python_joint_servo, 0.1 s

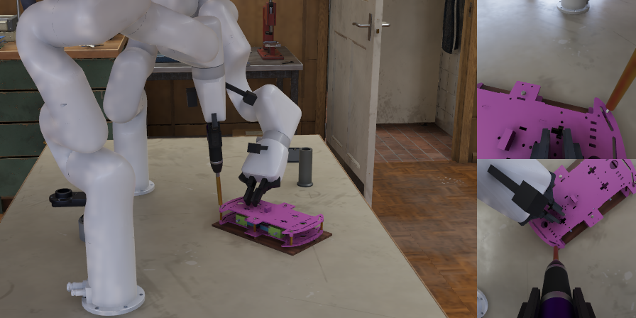R joints 33 -21 22 135 10 57 45, 283 8 248, 7 13 -99, 6 -99 -12, 31. L joints 9 18 12 130 54 60 -142, 382 45 76, -42 -64 -65, -84 55 0, 12. Camera 208 -1636 709, 8 95 -30, 100 -8 0
right.servo_j([0.568, -0.366, 0.378, 2.360, 0.174, 0.988, 0.791])
right.gripper.move(0.031)
left.servo_j([0.159, 0.321, 0.208, 2.266, 0.939, 1.052, -2.484])
left.gripper.move(0.012)

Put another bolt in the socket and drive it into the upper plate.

right.servo_j([0.568, -0.366, 0.376, 2.358, 0.175, 0.991, 0.788])
right.gripper.move(0.019)
left.servo_j([0.160, 0.324, 0.207, 2.270, 0.940, 1.045, -2.485])
